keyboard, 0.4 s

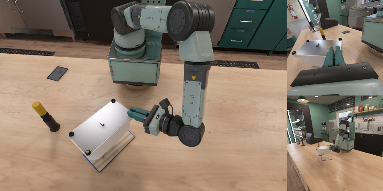R -38 538 349, -87 19 45, 46 0 89, 8. Camera 756, 1 78 63, 100 -1 0

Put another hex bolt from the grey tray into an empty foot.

> z15
